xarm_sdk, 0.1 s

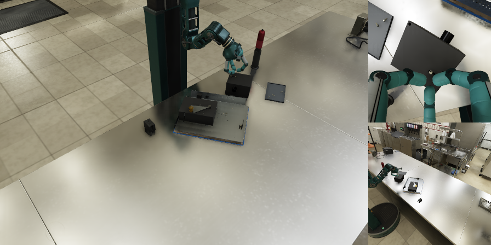R 410 12 100, 21 12 -97, -85 -48 -24, 13, tips 0 -15 136, 13 7 136, -13 7 136. Base. Camera 1154 -1002 932, -54 48 -69, 67 74 0
arm.set_servo_cartesian([410.2, 12.4, 99.9, -166.0, 0.3, -60.6])
arm.set_gripper_position(75)
arm.move_thumb(0.0, -15.0, 136.2)
arm.move_index(12.8, 7.4, 136.2)
arm.move_middle(-12.8, 7.4, 136.3)
base.move(0.0, 0.0, 0.0)

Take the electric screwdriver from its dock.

arm.set_servo_cartesian([410.2, 12.4, 110.9, -166.0, 0.3, -60.6])
arm.set_gripper_position(76)
arm.move_thumb(0.0, -15.2, 136.3)
arm.move_index(12.9, 7.9, 136.4)
arm.move_middle(-12.7, 7.3, 136.3)
